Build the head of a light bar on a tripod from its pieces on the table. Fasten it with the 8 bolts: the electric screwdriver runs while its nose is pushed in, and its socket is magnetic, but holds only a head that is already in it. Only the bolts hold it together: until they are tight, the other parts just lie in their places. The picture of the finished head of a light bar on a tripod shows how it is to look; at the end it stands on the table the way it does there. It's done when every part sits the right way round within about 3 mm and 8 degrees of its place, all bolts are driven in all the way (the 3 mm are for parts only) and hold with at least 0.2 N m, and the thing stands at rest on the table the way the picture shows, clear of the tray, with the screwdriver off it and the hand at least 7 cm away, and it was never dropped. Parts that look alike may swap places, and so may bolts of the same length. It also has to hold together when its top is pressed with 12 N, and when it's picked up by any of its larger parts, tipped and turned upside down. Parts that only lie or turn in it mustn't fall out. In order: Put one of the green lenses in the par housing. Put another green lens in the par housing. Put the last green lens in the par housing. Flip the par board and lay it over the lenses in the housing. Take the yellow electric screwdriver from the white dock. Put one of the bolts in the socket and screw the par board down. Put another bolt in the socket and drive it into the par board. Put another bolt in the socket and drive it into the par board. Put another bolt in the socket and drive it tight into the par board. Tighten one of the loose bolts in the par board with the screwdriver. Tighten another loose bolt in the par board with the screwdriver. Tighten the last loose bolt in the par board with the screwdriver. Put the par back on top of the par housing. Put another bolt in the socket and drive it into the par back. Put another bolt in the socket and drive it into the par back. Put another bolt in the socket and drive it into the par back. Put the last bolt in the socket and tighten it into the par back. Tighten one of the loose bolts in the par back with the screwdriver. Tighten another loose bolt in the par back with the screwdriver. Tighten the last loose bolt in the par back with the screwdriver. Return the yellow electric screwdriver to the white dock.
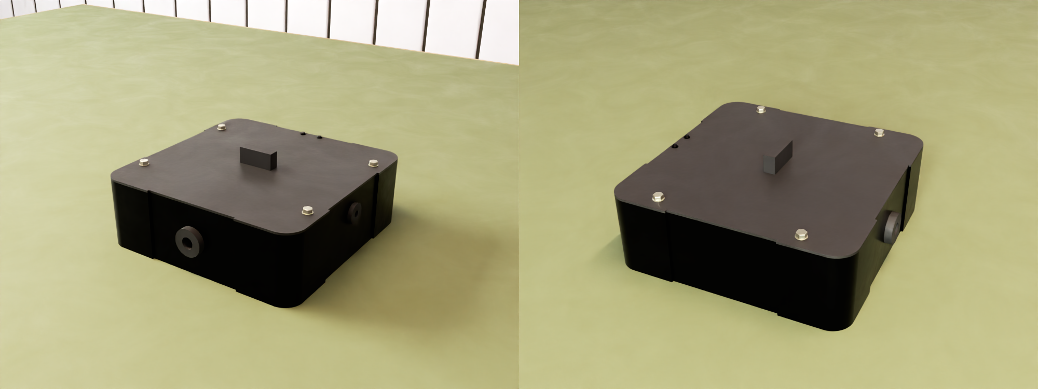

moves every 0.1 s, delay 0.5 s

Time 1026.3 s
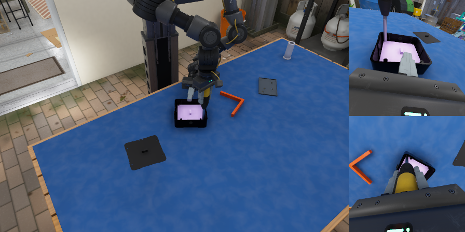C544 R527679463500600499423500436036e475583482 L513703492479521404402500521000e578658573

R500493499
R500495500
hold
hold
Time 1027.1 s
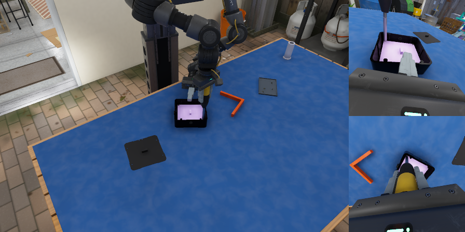C544 R527677464500600499423500436036e474585481 L513703492479521404402500521000e578658573

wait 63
R501494499
R501477498e499479497
R501463498 L500507502
R500467498 L500505502
R499475500e497479498 L501503504
R498471500e496471498 L502499508e508502503
R493465502 L503494513
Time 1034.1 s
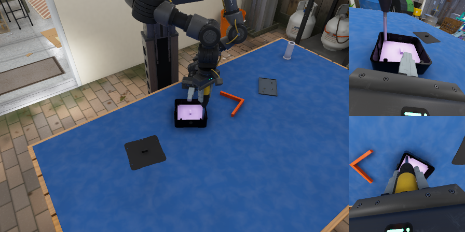C544 R527675464500600499423500436036e474582480 L513703492479521404402499521000e577657573

R481470505e478472491 L504487518
R471477506501500500500e469472488 L505479520
R460490507 L503474518
R459497505 L502471514
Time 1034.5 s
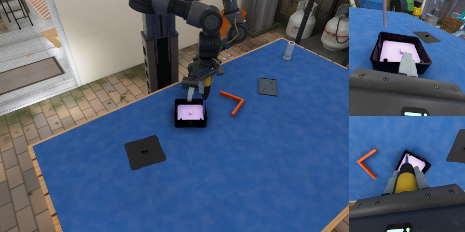C544 R527662463500600500423500436036e472570479 L513703492479522405402500522000e578656574

R467501504 L501471509
R481500502 L500473505e508496498
R492499502 L501478503
L501486502
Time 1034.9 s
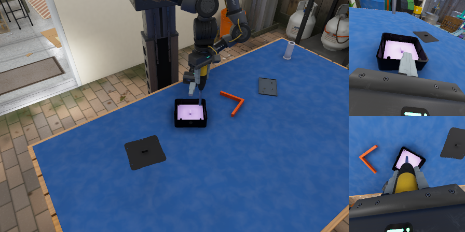C544 R519652465500600500423500436036e460560474 L515697499479523405402500521000e584656577

hold
L500498500
hold
hold
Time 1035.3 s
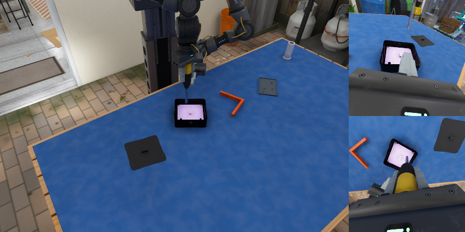C544 R507652466500600500423501436036e450560471 L515684503479523405402500522000e588655577

hold
hold
hold
hold
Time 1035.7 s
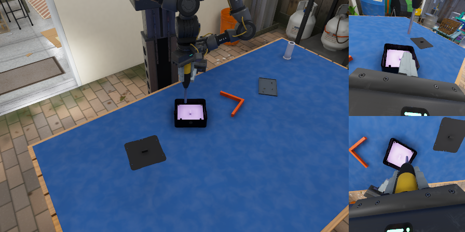C544 R507652466500600500423500436036e450560471 L515682503479523405402500522000e589654577

hold
B500500498
R497499500500501500500 L497500500500501500500 B502500492
R491499499500502500500 L493500498500502500500 B504500481
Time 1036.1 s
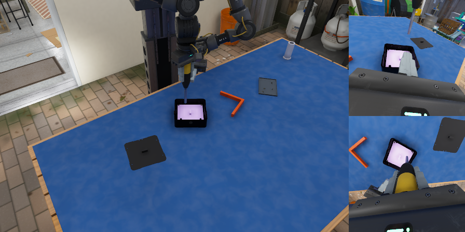C544 R507652466500600500423500436036e450560471 L515682503479523405402500522000e589654577

R483499496500504500500 L488500495500504500500 B505500470
R477499495500505500500 L484500494500505500500 B507500459
R475499497500505500500e478496497 L482500496500505500500 B509500449
R476499500501505500500 L482500497500504500500 B511499441
R480499501501504500500 L485500499500504500500 B511499435
R483499502500503500500 L487499500500504500500 B512499429
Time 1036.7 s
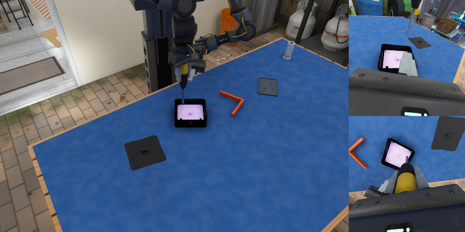C544 R500652464500600500420500441036e441560471 L510682501473523406404500527000e587654569

R486499503500503500500 L490500501500503500500 B513499426
R487498503500503500500 L490500501500503500500 B514499420
R490499503500502500500 L492500501 B513499420
R494499502 L495499501500501500500 B513499421
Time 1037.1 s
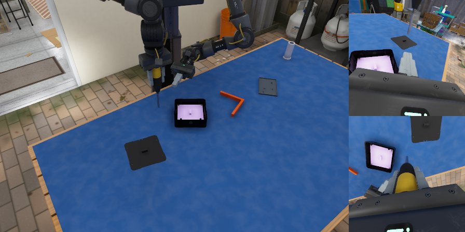C544 R465652459500600501407500464036e411559476 L484682492450522416414500551000e578654544

R499498502 B512499424
R503498500 L502500501 B512499428
R507498498500499500500 L506500499500499500500 B511499434
R510498495500498500500 L508500497500498500500e503501499 B509499441
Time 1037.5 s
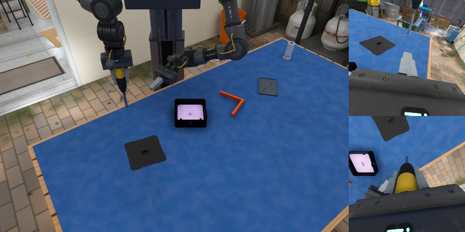C544 R429652463500600501401501490036e381559492 L457683489430523433431500572000e562653516

R512499492500497500500 L510500496500497500500 B507499452
R515498491500496501500 L513499495500496500500 B506499460
R517498489499496501500 L514499494500496500500 B505499471
R519498487499495500500 L516500492500495500500 B502499482
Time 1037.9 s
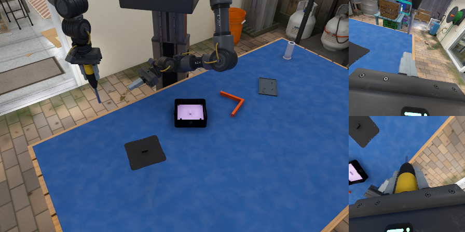C544 R406652471500600500400500509036e362559510 L437683491418522447446500584000e544653496

R520499486500495500500 L516500491500495500500
R520498487500495500500 L516500492500495500500
R515498490500496500500 L512499495500496501500
R508498494 L507500497
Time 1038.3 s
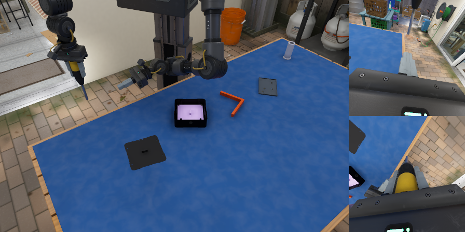C544 R395652475500600500402500518036e359560517 L428682492414523455454500589000e535654487

R503499498 L502500499499499500500e499499499
hold
R501499500 L500499500
hold
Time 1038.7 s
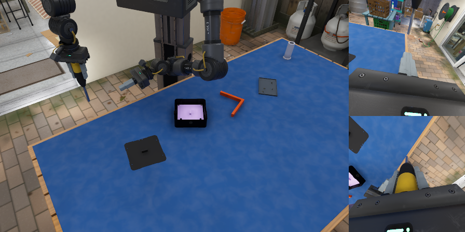C544 R400652470500600500401500513036e365560514 L433683489416523451449500586000e538655488

R502499499500499500500 L502499499
hold
R500499501500500500500 L500500500 B500500500
L499500501
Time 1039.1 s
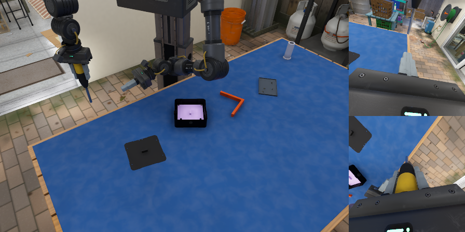C544 R401652470501600500401501512036e366560513 L433683489417522450448500586000e538654487

hold
R500498500
hold
hold
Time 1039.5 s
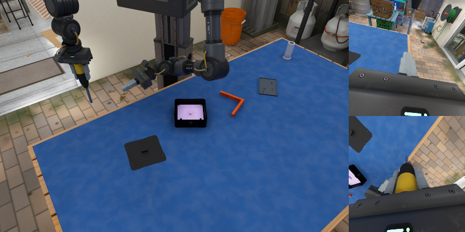C544 R402652469501600500401501511036e366560513 L434682489417522449448500586000e538654487

hold
hold
hold
hold
hold
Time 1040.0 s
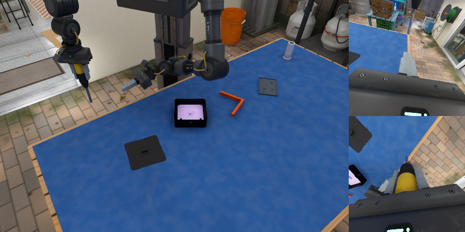C544 R402652469501600500401501511036e366560513 L434683489417522449448500586000e538654487

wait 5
R498499503 L501500499502499500500
R495498508 L502501496506499501500
R489498516 L503502492511497501500
R483498524 L505503488516496502500
R477499533 L507505484522494502500
R473499539 L508506480527491503500
R470500543 L509506477530489503500e510481476
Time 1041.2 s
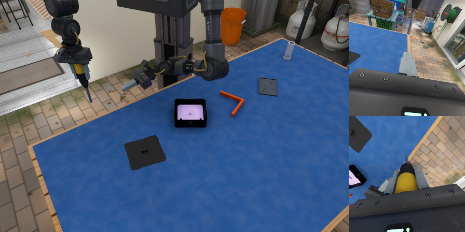C544 R401652470501600500401500511036e365560514 L434683488417523449448498585000e539654487

R469501543 L509506478530488502500
R468500544 L510506476530486502500
R470499543e470497538 L510507477530485502500
R470499543 L510507476530483502500
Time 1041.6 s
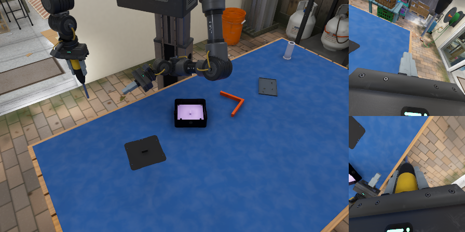C544 R394652481500600500401500511036e352560523 L436684483420534451442475578000e543650481

R472499542 L510505477529482501500
R475499537 L511505477528481500500
R479498531 L511505478527480500500
R486498521 L512506477526479499500
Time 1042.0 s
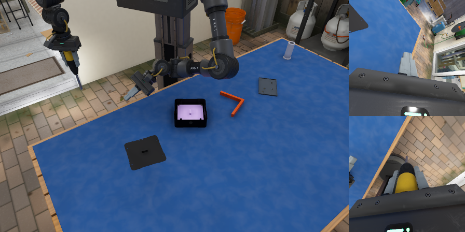C544 R379652501501600500401501511036e338560539 L440688472428554456431442544000e547640471

R491498513 L512506477526478499500
R496499506 L513506476525477498500
R499499502500500501500 L512506477524476497500
L511505477522474496500e479490488
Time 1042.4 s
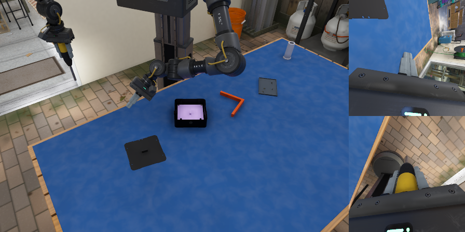C544 R370652515501600500401501511036e329560555 L444689463437567461426433505000e550631464

L510506479521474496500
L510506478520473495500
L510506479519472494514
L511506479517472494507
